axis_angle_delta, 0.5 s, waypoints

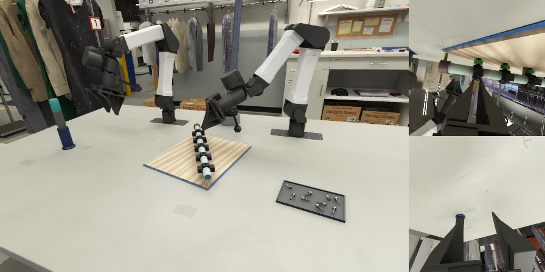R 313 -402 127, 39 -13 -91, 31 95 0, 61. L 229 -38 60, 46 -77 -44, 87 50 2, 12. Camera 971 268 381, -84 -35 -41, -37 93 -4

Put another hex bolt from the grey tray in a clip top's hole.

right rotation: 0.04 -0.18 0.98 0.1
left position: 2.6 0.5 2.2; rotation: 0.72 -0.09 0.69 3.5
